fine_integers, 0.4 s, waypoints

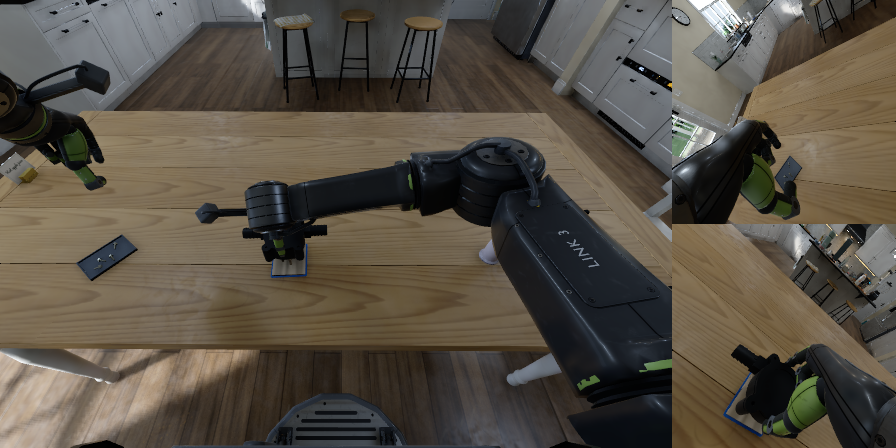R 472 121 114, 2 1 -100, 100 8 2, 57, tips 14 -2 125, 15 97 126, 6 45 63, -10 43 56, -22 42 51. L 464 402 286, 0 1 -100, -87 -50 0, 34, tips 15 -13 109, 15 -80 110, 6 -44 74, -10 -40 66, -21 -39 59. Base. Head 0 50. Camera 100 3 588, 64 0 -77, 0 -100 0
47190,12107,11359,21280,23039,336,5729,1447,-163,12463,1510,9651,12633,647,4482,6269,-1038,4323,5559,-2175,4154,5075,46409,40164,28632,-27148,15709,31,3356,1545,-1345,10942,1523,-8016,11019,629,-4385,7402,-1016,-4028,6605,-2127,-3896,5921,0,0,0,3,8715

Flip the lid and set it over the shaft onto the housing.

47191,12223,11168,21191,22930,84,4216,1474,2122,12471,1639,7465,12835,648,4460,6280,-1061,4358,5534,-2114,4112,5149,46409,40153,28637,-27146,15714,26,3403,1548,-1281,10951,1497,-8016,11011,630,-4397,7355,-1020,-4024,6540,-2085,-3946,5889,0,5,1,6,8716
